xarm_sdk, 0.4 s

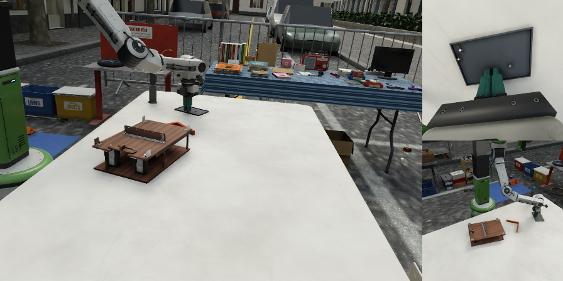R 749 250 778, 2 5 -100, 91 -41 0, 6. Base. Camera 1058 -1394 1266, -10 93 -36, 99 13 7
arm.set_servo_cartesian([749.4, 250.0, 777.5, -180.0, -2.9, 66.1])
arm.set_gripper_position(54)
base.move(0.0, 0.0, 0.0)

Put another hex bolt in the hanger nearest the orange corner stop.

arm.set_servo_cartesian([758.9, 263.9, 778.6, -180.0, -3.0, 66.1])
arm.set_gripper_position(49)
